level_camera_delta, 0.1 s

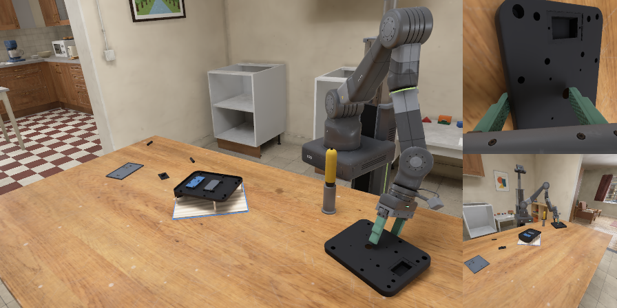R 368 592 712, -37 90 -22, -78 -43 -46, 80. Base. Camera 630, -3 40 92, 100 8 0

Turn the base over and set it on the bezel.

R501507501504500495499 B500500500
